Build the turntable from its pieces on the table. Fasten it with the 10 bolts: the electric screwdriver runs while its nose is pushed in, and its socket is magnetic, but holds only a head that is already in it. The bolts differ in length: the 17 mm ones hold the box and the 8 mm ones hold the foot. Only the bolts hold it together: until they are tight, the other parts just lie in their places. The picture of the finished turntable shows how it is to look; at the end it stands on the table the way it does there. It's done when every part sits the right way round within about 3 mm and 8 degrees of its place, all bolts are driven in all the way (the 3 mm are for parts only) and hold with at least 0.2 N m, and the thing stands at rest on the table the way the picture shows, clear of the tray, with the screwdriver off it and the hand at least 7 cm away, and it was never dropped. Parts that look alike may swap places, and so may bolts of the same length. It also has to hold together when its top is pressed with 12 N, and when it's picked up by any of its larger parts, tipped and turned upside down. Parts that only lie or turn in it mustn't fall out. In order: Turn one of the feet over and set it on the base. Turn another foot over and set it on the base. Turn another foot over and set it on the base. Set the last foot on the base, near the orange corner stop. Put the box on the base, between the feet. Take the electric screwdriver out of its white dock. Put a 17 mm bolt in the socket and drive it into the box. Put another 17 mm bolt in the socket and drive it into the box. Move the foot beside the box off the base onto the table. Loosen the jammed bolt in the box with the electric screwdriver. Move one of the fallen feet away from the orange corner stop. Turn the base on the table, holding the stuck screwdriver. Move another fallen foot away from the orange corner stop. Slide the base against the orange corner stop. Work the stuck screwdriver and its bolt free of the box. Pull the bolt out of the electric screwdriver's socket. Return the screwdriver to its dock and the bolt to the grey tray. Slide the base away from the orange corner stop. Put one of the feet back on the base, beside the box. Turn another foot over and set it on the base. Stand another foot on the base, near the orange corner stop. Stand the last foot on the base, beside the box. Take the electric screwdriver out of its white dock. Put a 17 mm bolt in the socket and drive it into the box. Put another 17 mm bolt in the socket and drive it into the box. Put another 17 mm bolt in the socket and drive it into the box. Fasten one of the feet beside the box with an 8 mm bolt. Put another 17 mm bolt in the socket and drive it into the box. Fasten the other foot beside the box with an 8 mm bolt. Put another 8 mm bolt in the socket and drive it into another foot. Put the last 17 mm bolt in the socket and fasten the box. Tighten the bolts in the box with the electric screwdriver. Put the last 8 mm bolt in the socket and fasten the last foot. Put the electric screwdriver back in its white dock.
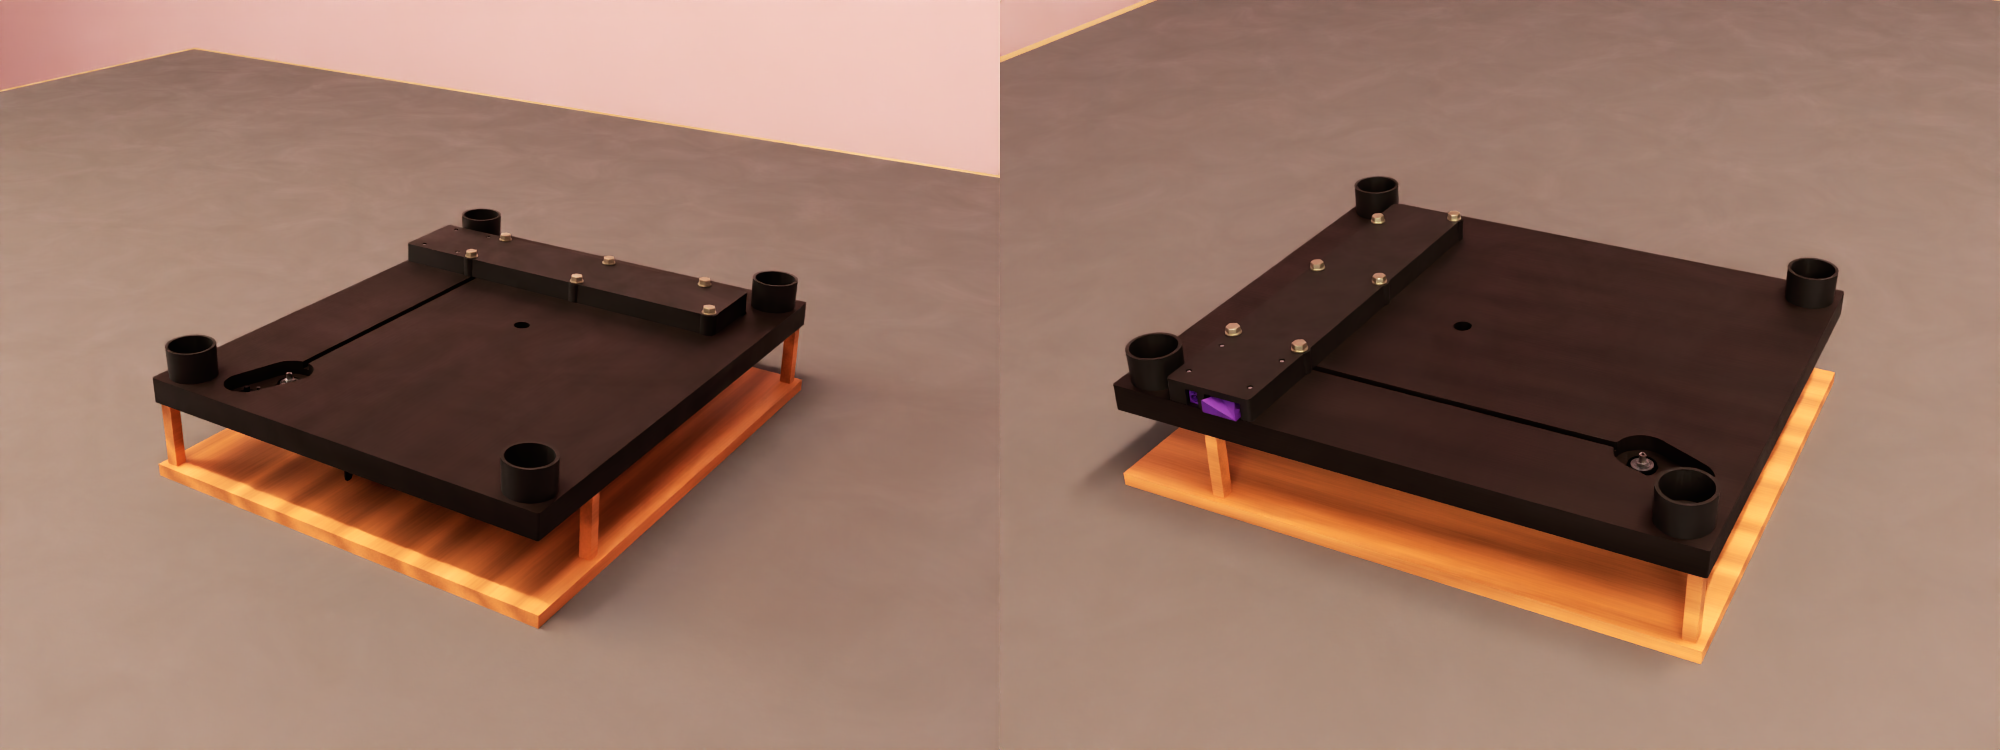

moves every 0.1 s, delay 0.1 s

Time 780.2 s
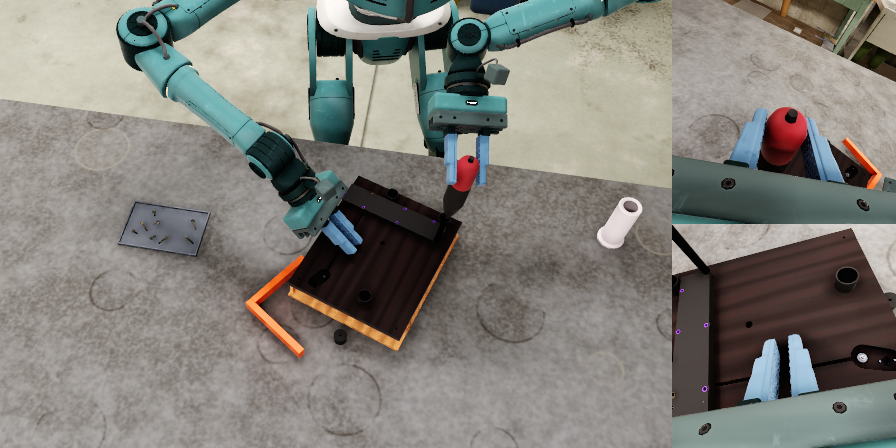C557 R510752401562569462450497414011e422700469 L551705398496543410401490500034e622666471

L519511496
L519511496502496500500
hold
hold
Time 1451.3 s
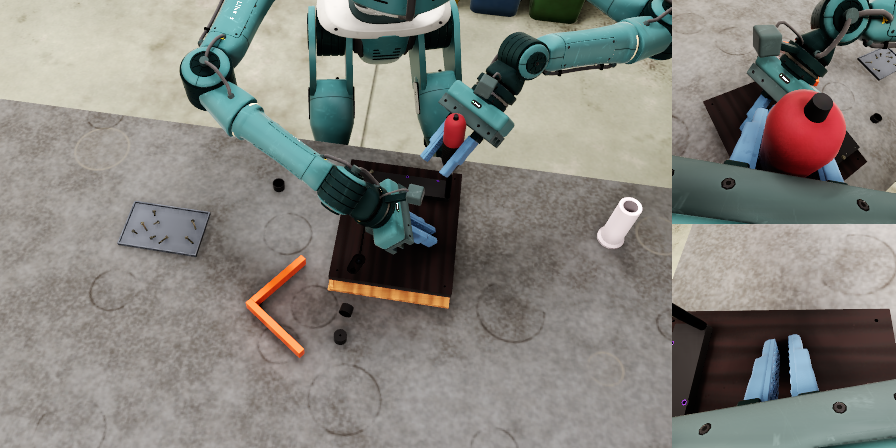C557 R543753407572569501505497400011e449707453 L541720417439560448437503577034e641701478

hold
hold
hold
L499502498
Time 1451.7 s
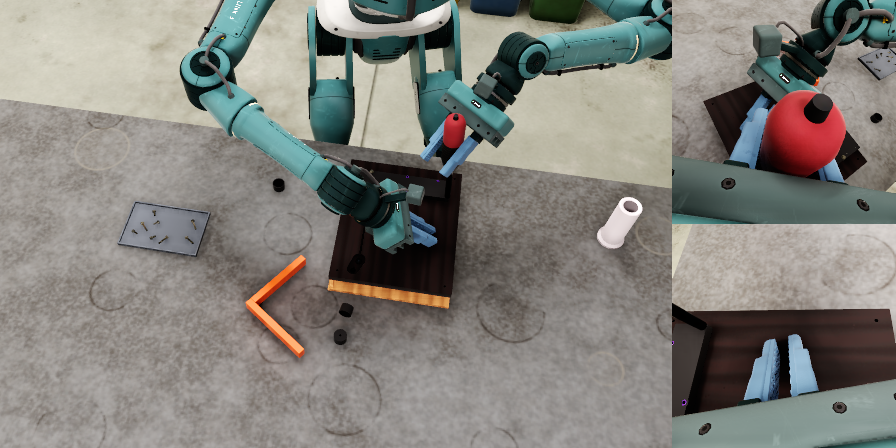C557 R543753406572569501505497400011e449707453 L540720417439560448437503578034e641701478

hold
hold
hold
hold
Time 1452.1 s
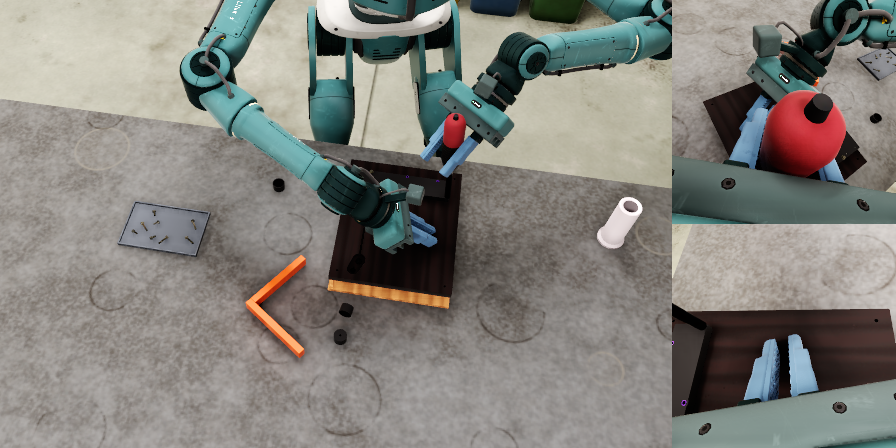C557 R543753406572569501505497400011e449707453 L540720417439559448437503577034e641701478

hold
hold
hold
hold
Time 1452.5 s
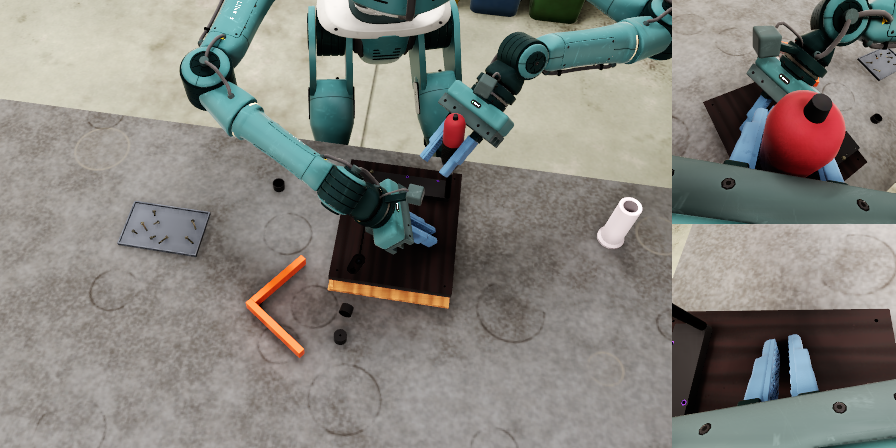C557 R543753406572569501505497400011e449707453 L540720417439559448437503577034e641701478

hold
L499503498
L500506497
L500508497
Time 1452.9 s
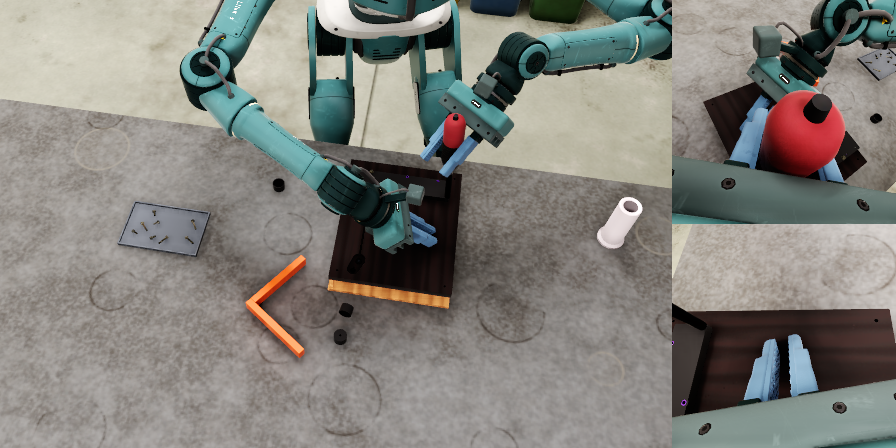C557 R543753406572569501505497400011e449707453 L540720417439559448437503577034e641701478

L500509498
L500508497
L500505498
L499501498
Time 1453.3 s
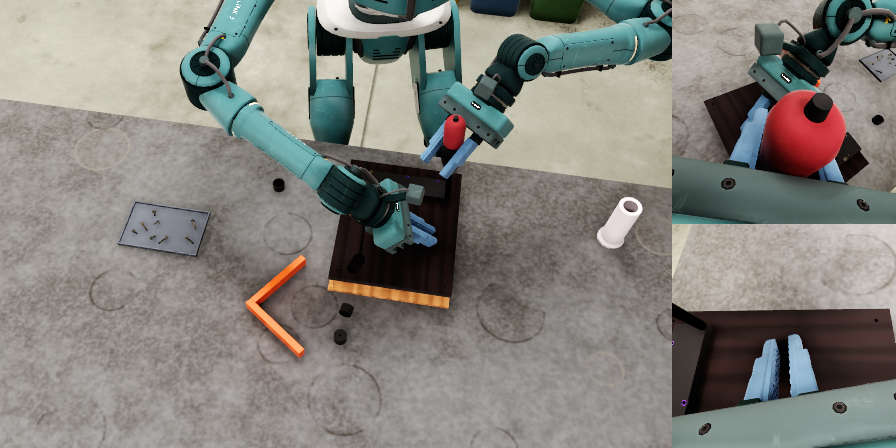C557 R542753407572569501505497400011e449707453 L540720417439558446436504577034e641702478

L500501498
hold
L501502497
hold
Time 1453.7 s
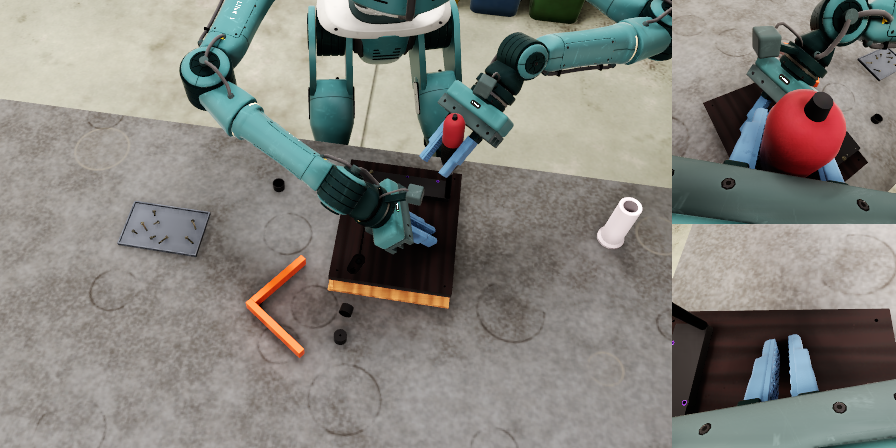C557 R542753407572569501505497400011e449707453 L540720417439559447437503577034e641701478

hold
hold
hold
hold
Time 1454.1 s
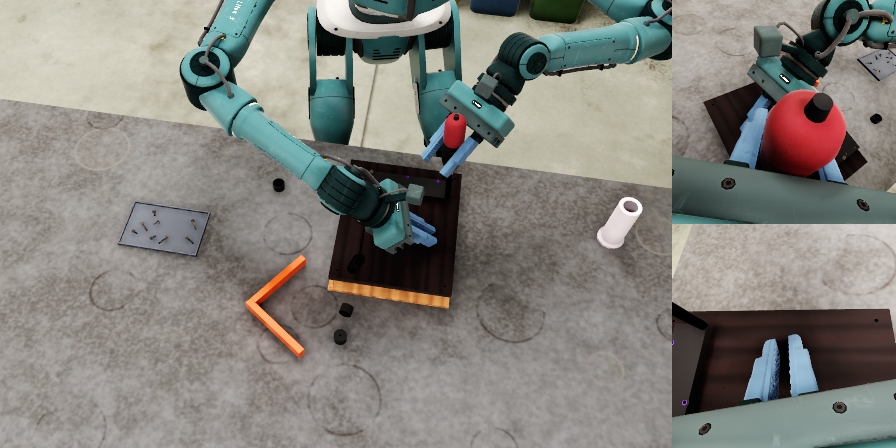C557 R542753407572569501505497400011e449707453 L540720417439559448437503577034e641701478

hold
hold
hold
hold
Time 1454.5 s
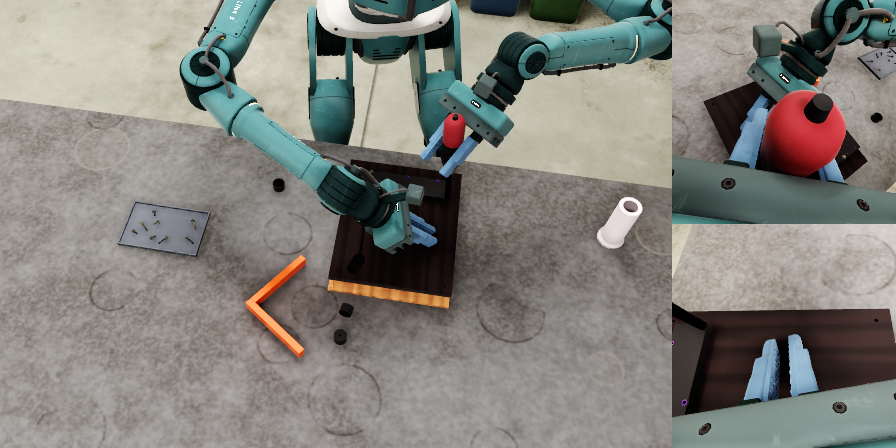C557 R542753407572569501505497400011e449707453 L540720417439560448437503577034e641701478

hold
L499503497
hold
hold
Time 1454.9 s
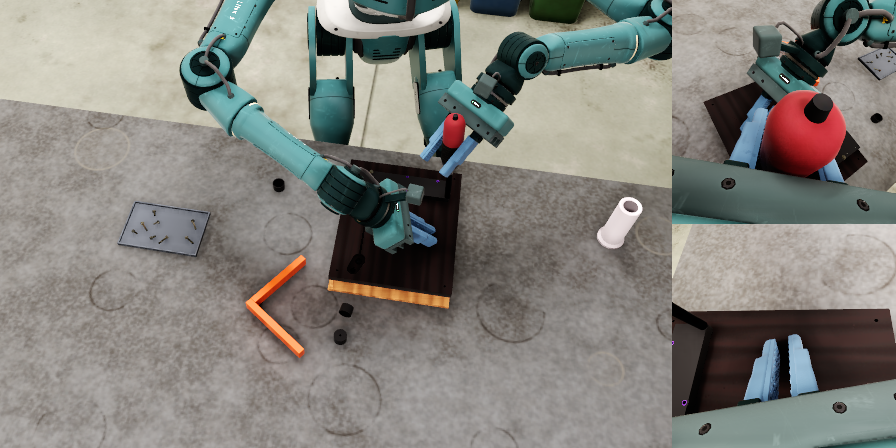C557 R542753407572569501505497400011e449707453 L540720417439559447437503577034e641701478

L499502498
hold
hold
L500503496
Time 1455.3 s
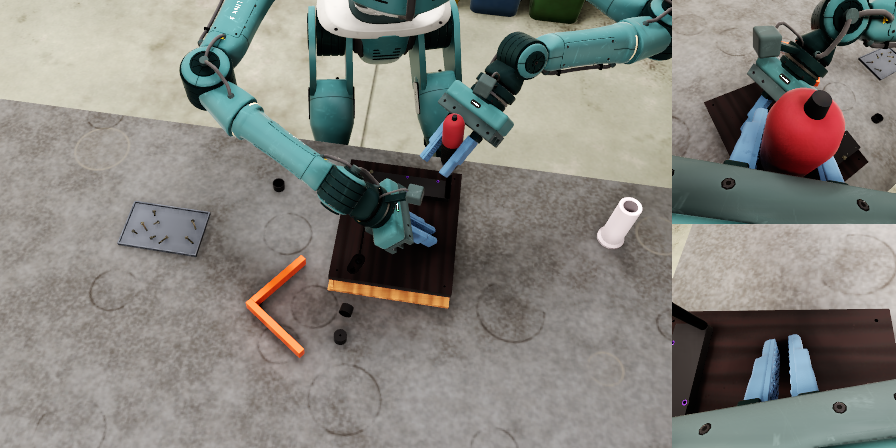C557 R542753407572569501505497400011e449707453 L540720417439559447437504577034e641701478

L499502497
hold
hold
hold
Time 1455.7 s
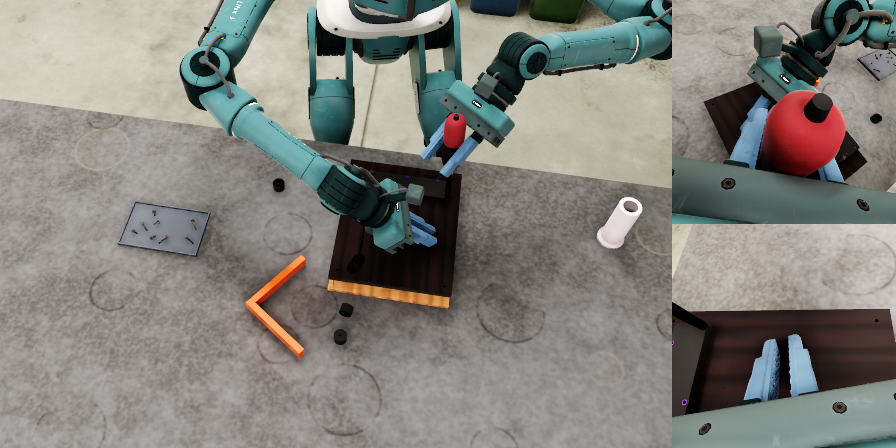C557 R542753407572569501505497400011e449707453 L541720416439559448437503577034e641701478

L500502499
L499502500499500500500
L499501502
L498501503499501499500
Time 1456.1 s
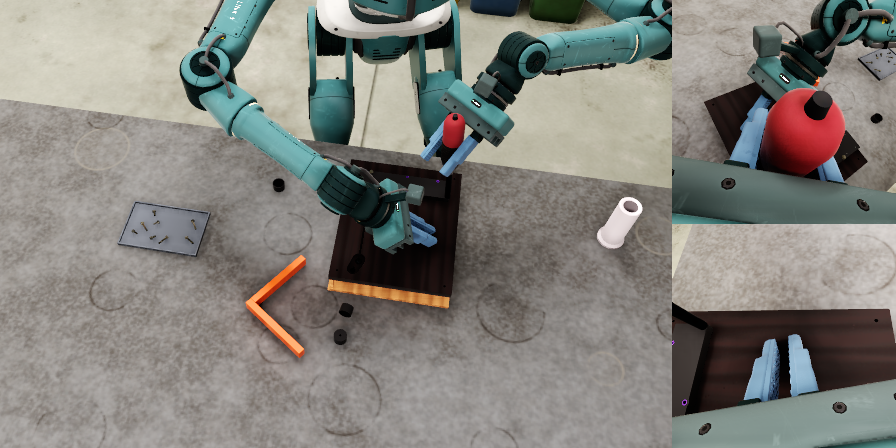C557 R542753406572569501505497400011e449707453 L541720417439559447437504577034e642701478

L498501501
hold
hold
hold
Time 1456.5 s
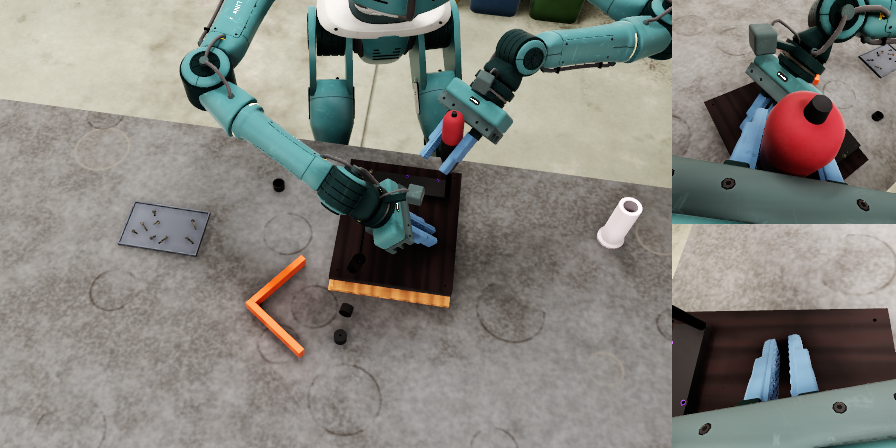C557 R543753407572569501505497400011e449707453 L540720418440559447437505578034e642701478

hold
hold
hold
hold
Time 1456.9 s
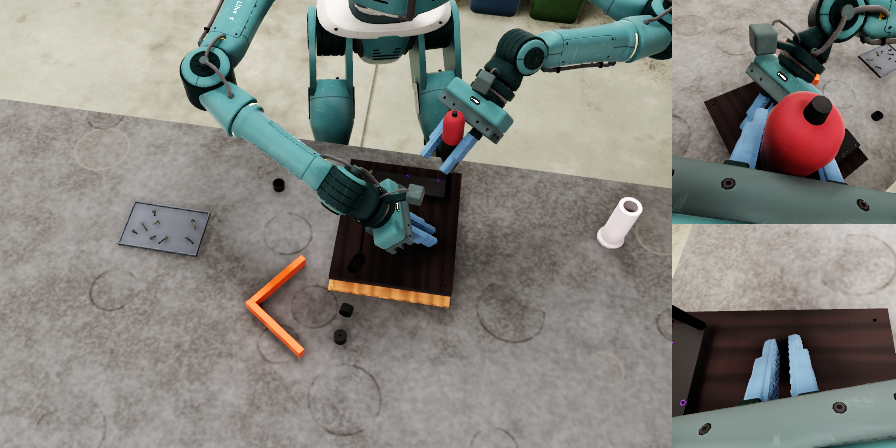C557 R543753407572569501505497400011e449707453 L540720418440560447437505578034e641701478

hold
L499501498
hold
hold
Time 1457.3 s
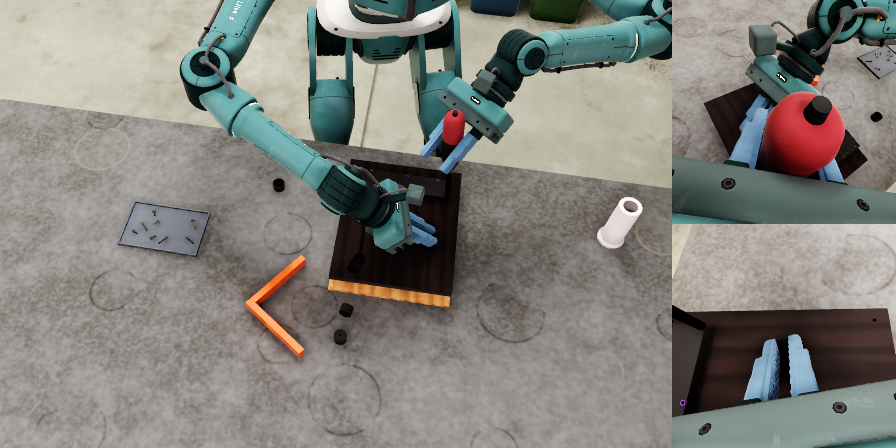C557 R543753406572569501505497400011e449707453 L540719418439559447437505577034e642701478

hold
L499502498
L499501498
hold
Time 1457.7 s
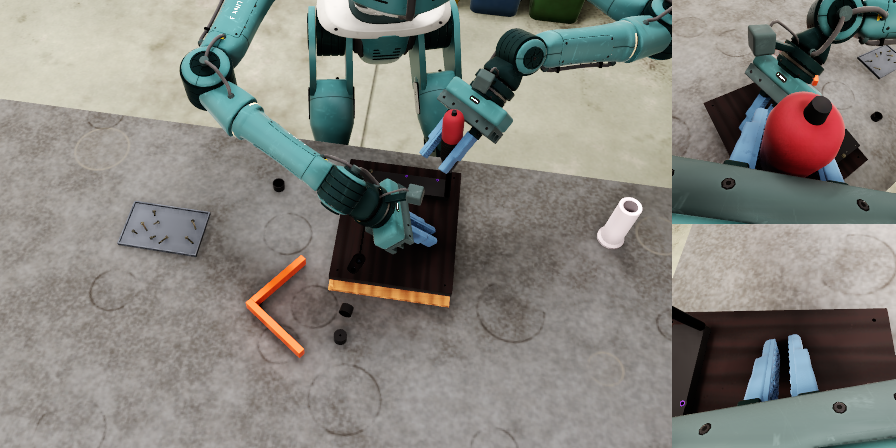C557 R542753407572569501505497400011e449707453 L540719418440559447437506578034e641701478

hold
hold
hold
hold
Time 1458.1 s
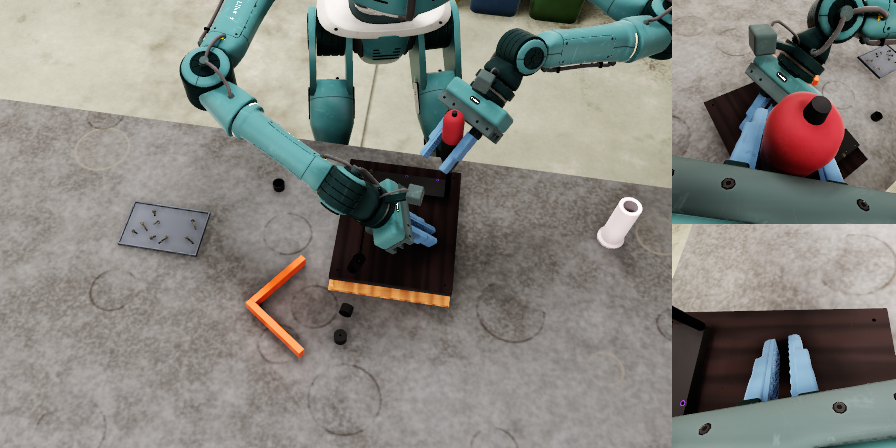C557 R542753406572569501505497400011e449707453 L540719418440559447437505577034e641701478

hold
hold
L499502499
L498502501499500499500
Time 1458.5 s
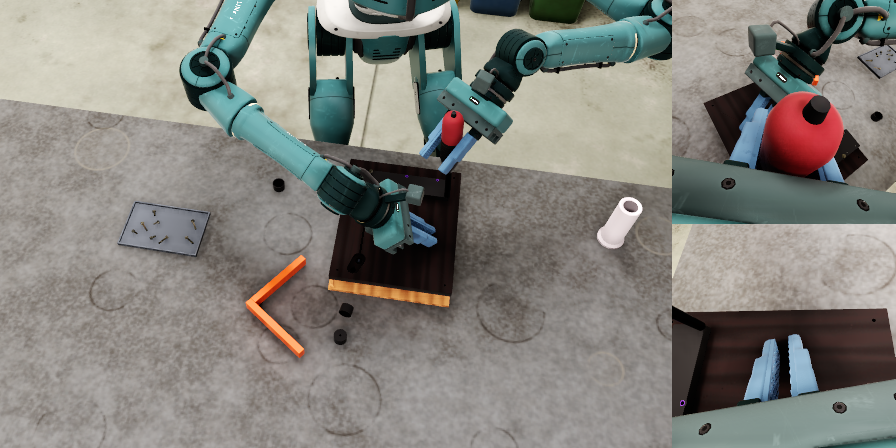C557 R542753406572569501505497400011e449707453 L540719418439559447437505578034e642701478

L497502501
L497502501500500498500
L497502501
L497502501
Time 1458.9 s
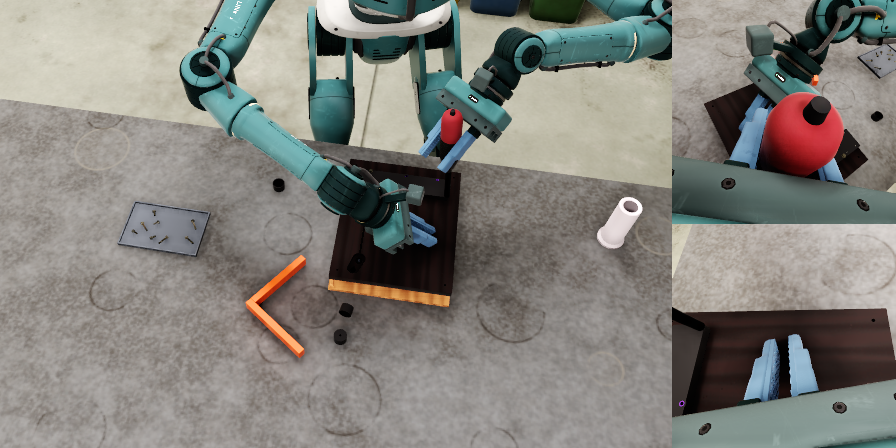C557 R542753406572569501505497400011e449707453 L540719419440559446437507577034e641701477

hold
hold
L498502500500500499500
hold
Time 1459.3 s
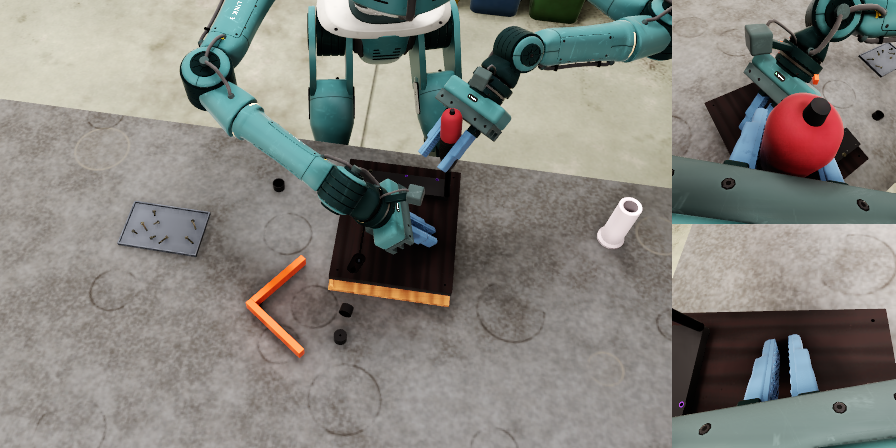C557 R543753406572569501505497400011e449707453 L540719419441560446437507577034e641701478

L497502500
hold
hold
hold
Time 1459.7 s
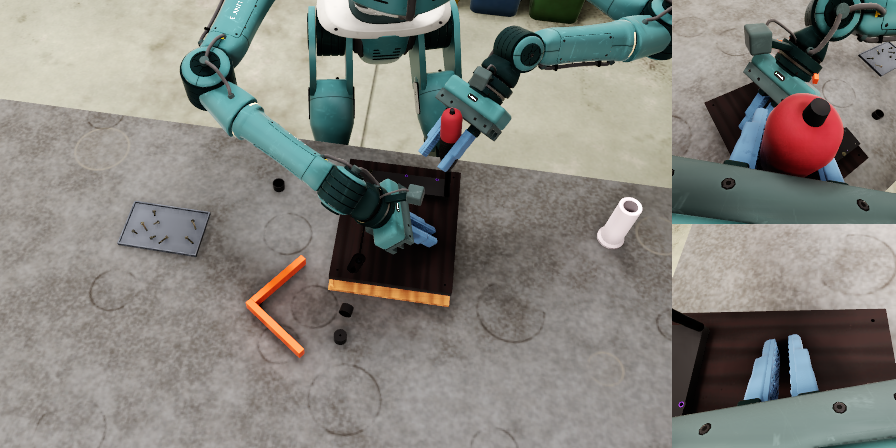C557 R543753406572569501505497400011e449707453 L540719419441560446437507577034e641700477

hold
L497501499
hold
hold
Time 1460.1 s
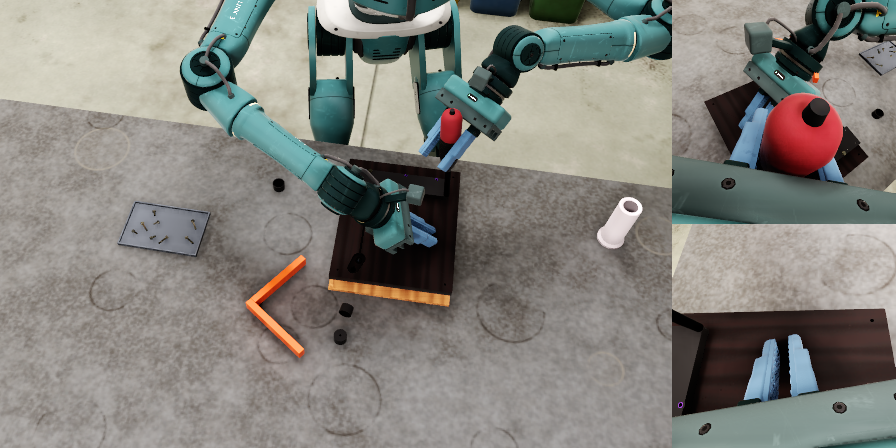C557 R543753406572569501505497400011e449707453 L540719419441561447437507578034e641700477

hold
hold
hold
hold
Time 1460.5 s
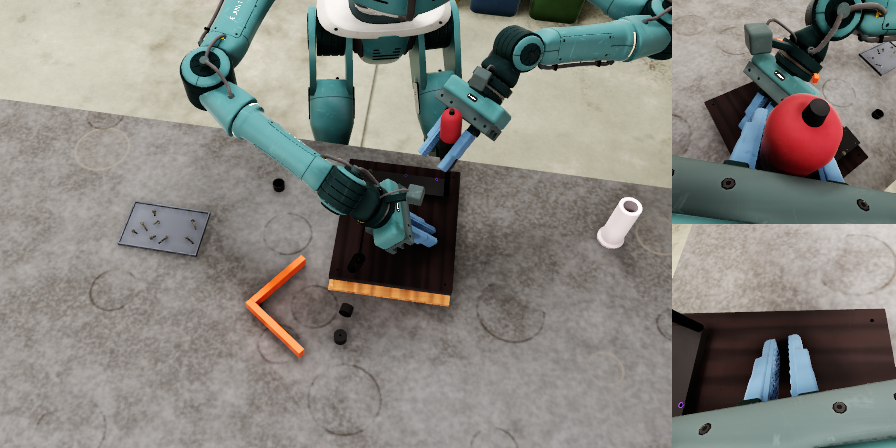C557 R543753406572569501505497400011e449707453 L540719419441560447437506578034e641700477

hold
hold
hold
hold
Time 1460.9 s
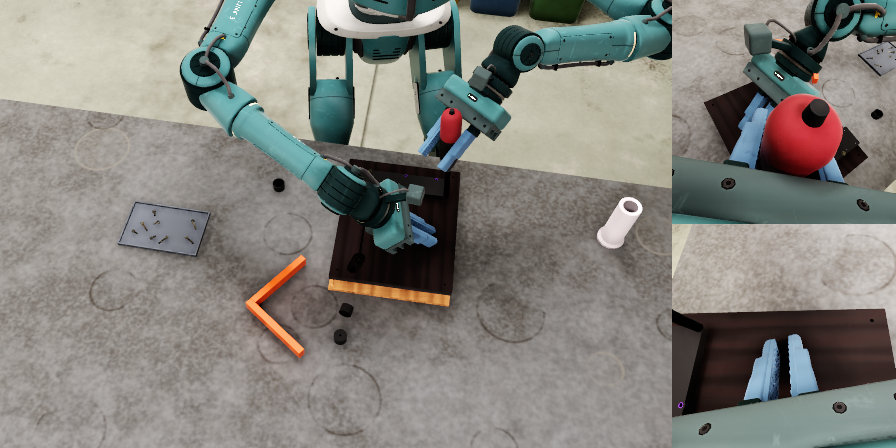C557 R543753406572569501505497400011e449707453 L540719419440560446437507577034e641701478

hold
L498503499
L498504499
L498508499
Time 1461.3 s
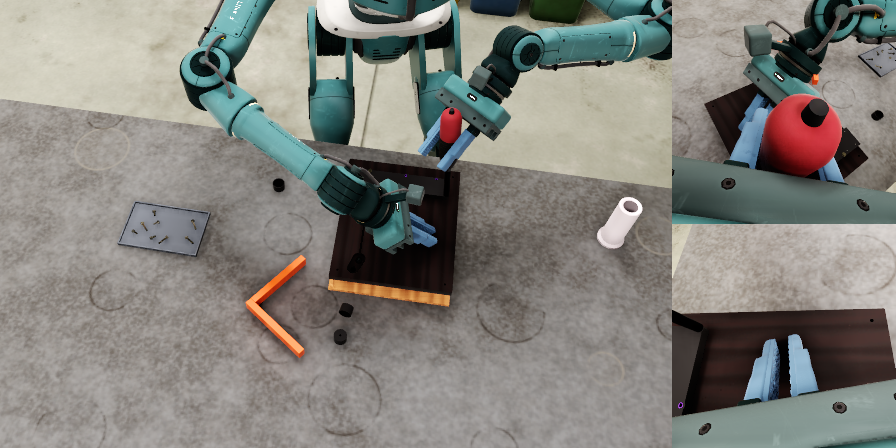C557 R543753406572569501505497400011e449707453 L540719419441560446437507577034e641701477

L499509499e500501501
L498508499
L498506500
L498502500
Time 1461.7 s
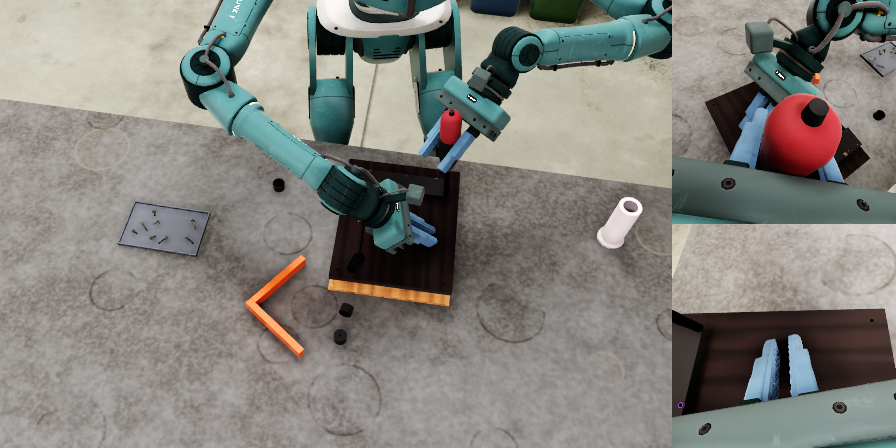C557 R543753406572569501505497400011e449706453 L540720419441559445437508577034e641701478

L498500498
L496503497
hold
L498501498
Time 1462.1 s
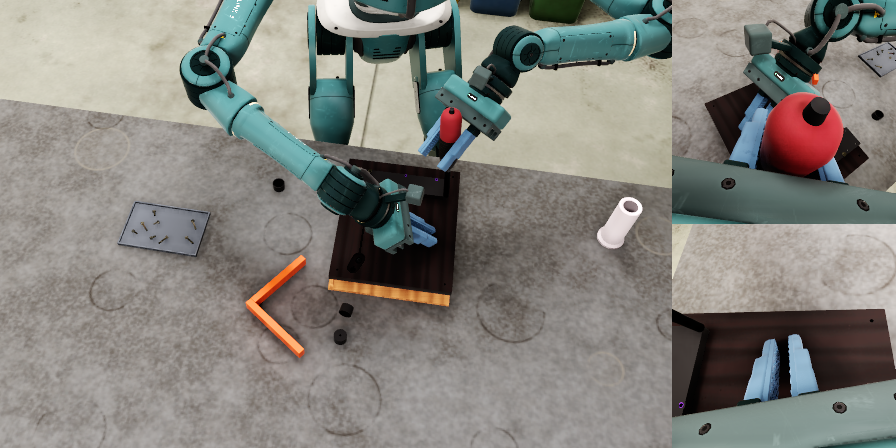C557 R542753406572569501505497400011e449706453 L540719419440559446437508577034e641700478

hold
L498502497
hold
hold
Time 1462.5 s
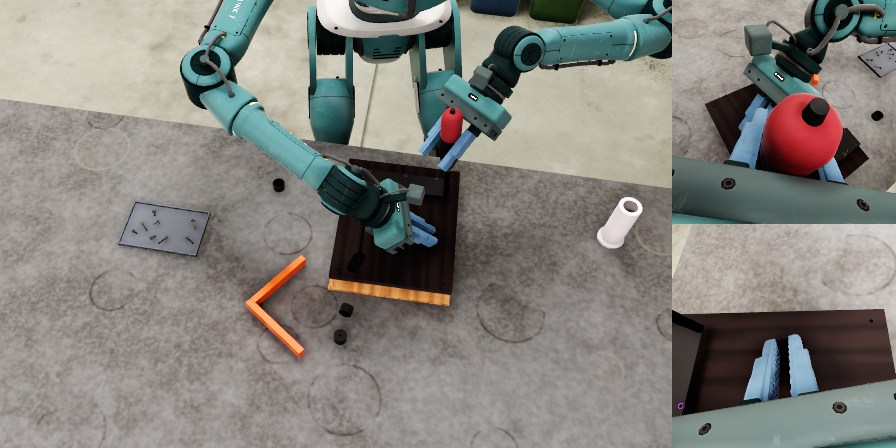C557 R543753406572569501505497400011e449706453 L540719419440559446437507577034e641700478

hold
hold
hold
hold
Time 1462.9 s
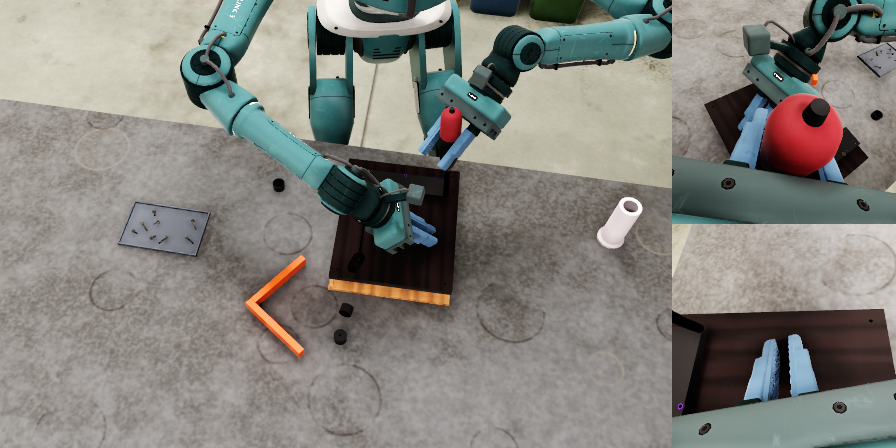C557 R543753407572569501505497400011e449706453 L540719420440559446437508577034e641700478

hold
hold
hold
hold
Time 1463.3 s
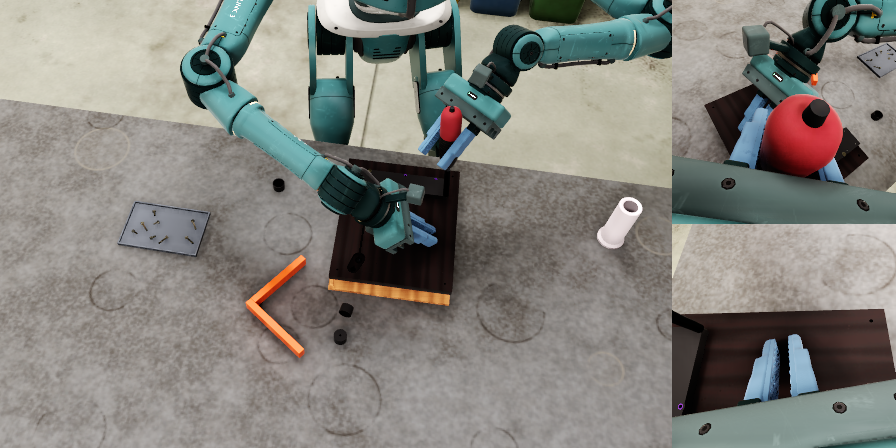C557 R543753407572569501505497400011e449706453 L540719420440558445437508577034e642701478

hold
hold
hold
hold
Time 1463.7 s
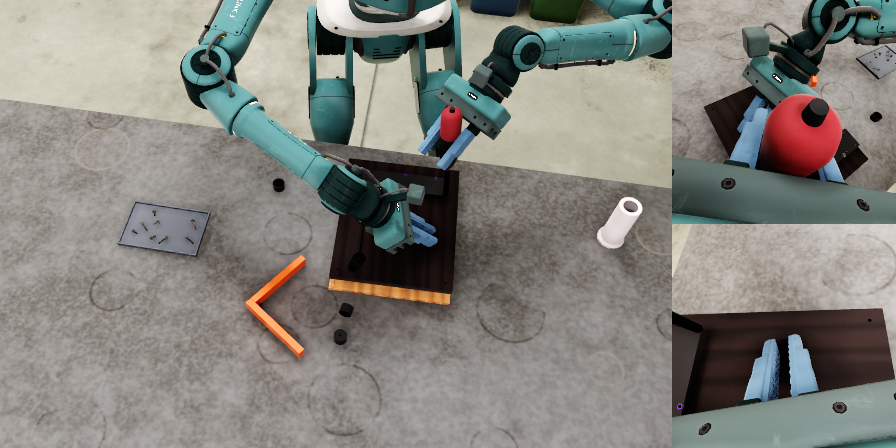C557 R543753407572569501505497400011e449706453 L539719420439558446437507577034e642701478

hold
hold
hold
hold
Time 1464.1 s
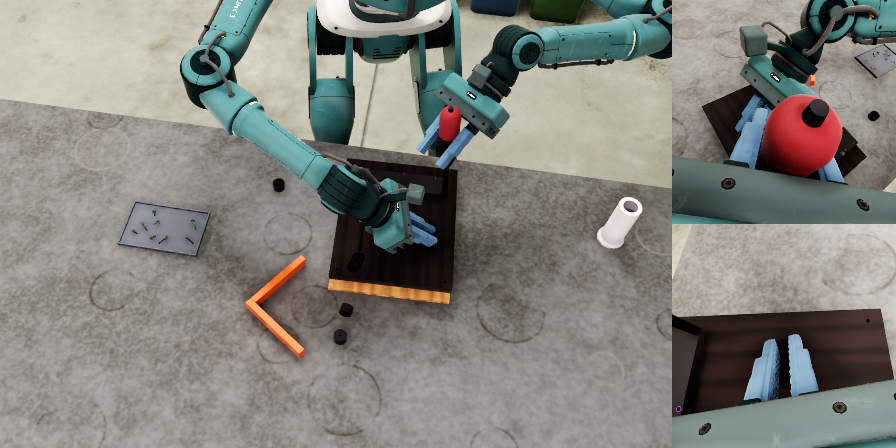C557 R542753407572569501505497400011e449706453 L539719420439558446438506578034e641701478

hold
hold
hold
hold
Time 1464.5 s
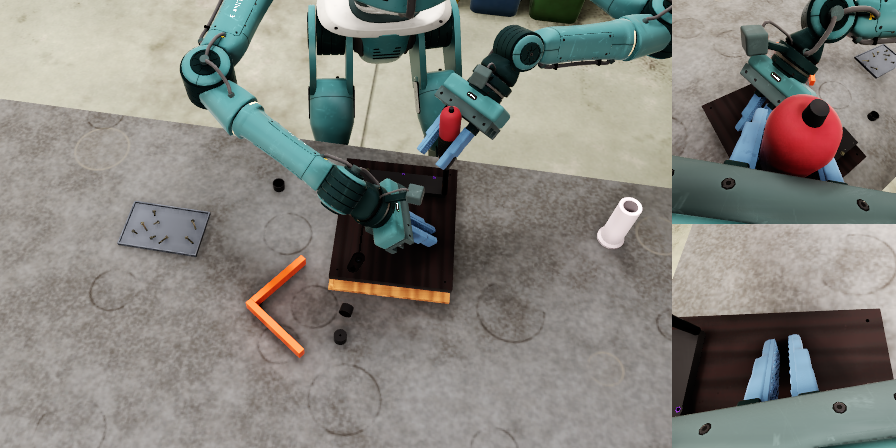C557 R542753407572569501505497400011e449706453 L539719420440559446437507578034e641700478

hold
hold
hold
hold
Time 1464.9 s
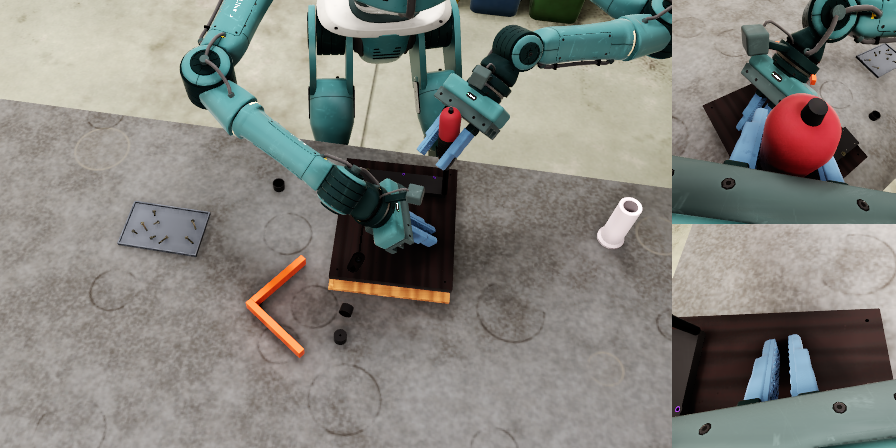C557 R543752407573569501505497400011e449706453 L539719421439559447438506578034e641701478

R501500496500500499500 L499501497500501499500
R500500497
hold
R500501501500500501500
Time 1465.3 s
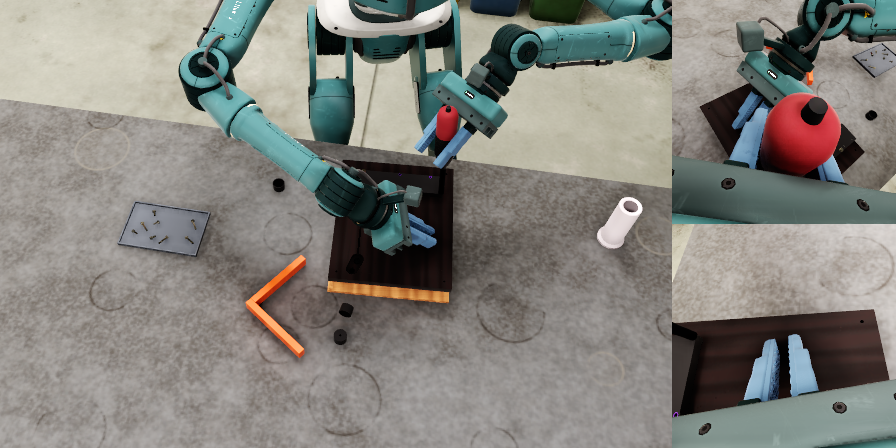C557 R543753406573568502505497400011e449707453 L538719421439559447438506578034e641700478

hold
hold
hold
hold
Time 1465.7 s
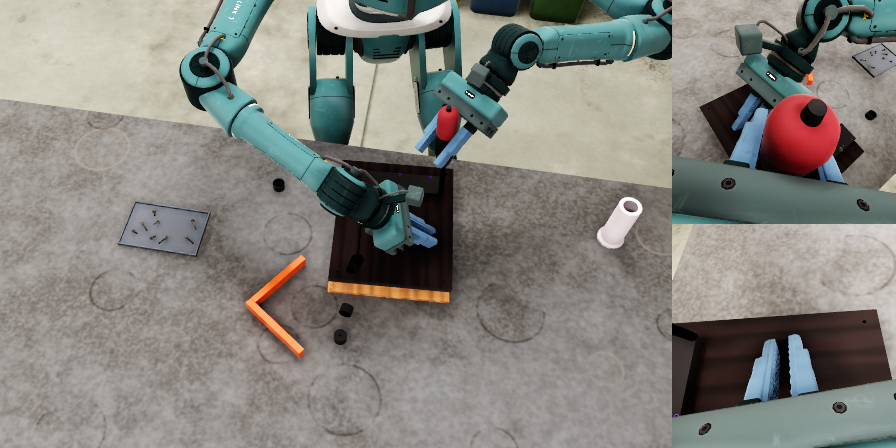C557 R542753406573569502505497400011e449706453 L538719421439559447438506578034e641700478

hold
L501502497
L501501498
hold
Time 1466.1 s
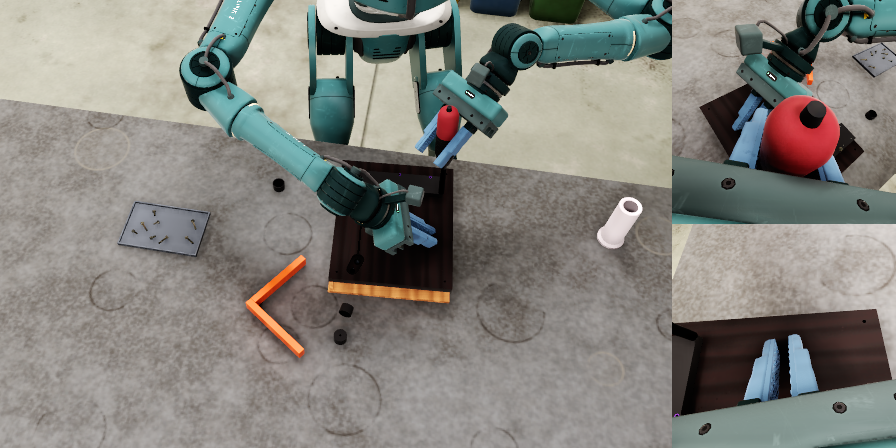C557 R542753406573569502505497400011e449706453 L538718420439559447438506578034e641700478

hold
hold
hold
hold
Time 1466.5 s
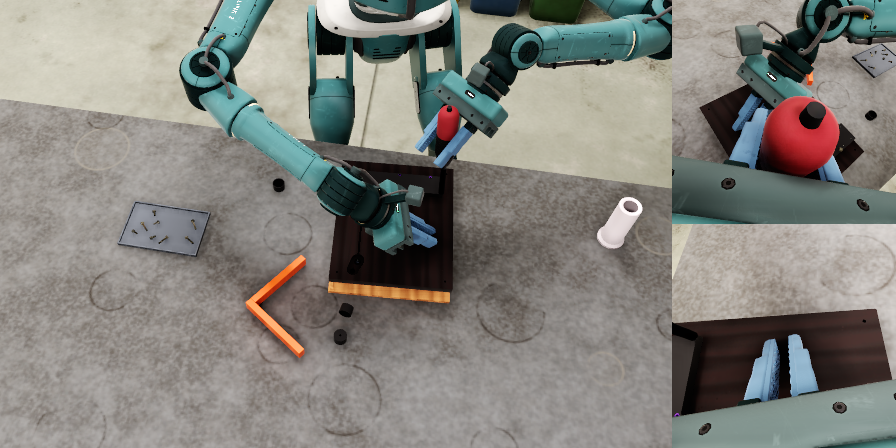C557 R542753406573569502505497400011e449706453 L538718420439559447438506578034e641700478

hold
L501502498
hold
hold
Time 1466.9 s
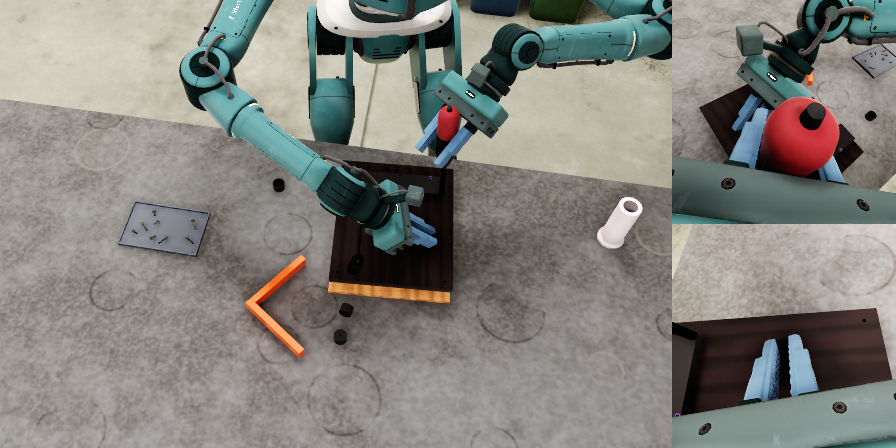C557 R542753406573569502505497400011e449706453 L538718420439559447438505578034e641700478

hold
hold
hold
hold
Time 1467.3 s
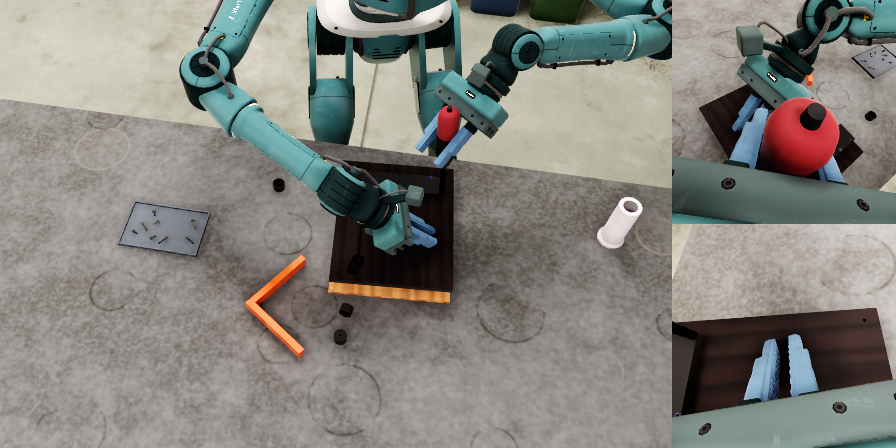C557 R542753406573569502505497400011e449706453 L538718420439559447438506578034e641700478

hold
hold
hold
hold
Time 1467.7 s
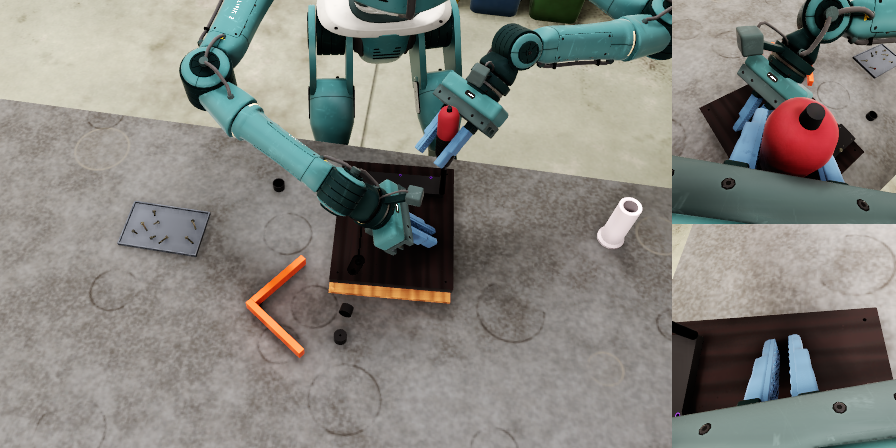C557 R542753406573569502505497400011e449706453 L538718420439559447438506578034e641700478

hold
L501502499500500500500
hold
hold
